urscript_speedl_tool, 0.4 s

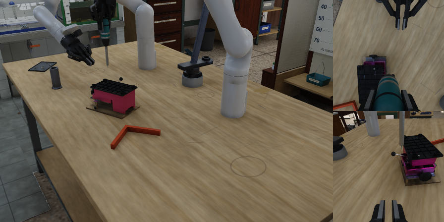R -353 451 1387, 71 56 -42, -56 9 -82, 10. L -246 267 1275, -1 100 0, 52 1 86, 36. Camera 586, 0 46 89, 100 0 0

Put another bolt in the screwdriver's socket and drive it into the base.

speedl(in_tool([-0.127, -0.030, -0.167, -0.07, -0.49, 0.43]), a=5) # right
rq_move(225) # right
speedl(in_tool([-0.181, -0.109, 0.001, 0.00, 0.00, 0.00]), a=5) # left
rq_move(176) # left
